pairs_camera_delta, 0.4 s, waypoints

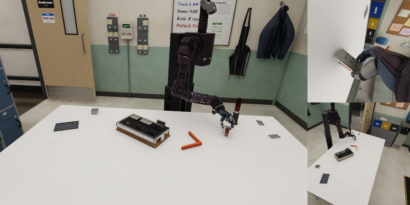R 459 156 1173, -29 82 -49, 94 15 -31, 31, tips 13 19 104, 20 62 105, 5 62 105, -9 36 47, -18 35 43. Base. Camera 671, 2 -91 -41

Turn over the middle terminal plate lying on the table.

position x=-6 y=+6 z=-13 rotation rx=+14.5 ry=+2.8 rz=-5.4 grip=-15 thumb thumb_x=+1 thumb_y=+20 thumb_z=-5 index index_x=-1 index_y=-11 index_z=-2 middle middle_x=-1 middle_y=-8 middle_z=-3 ring ring_x=+0 ring_y=+1 ring_z=+0 little little_x=+1 little_y=-1 little_z=+1 | base forward=+0 left=+0 turn_left=+0.0
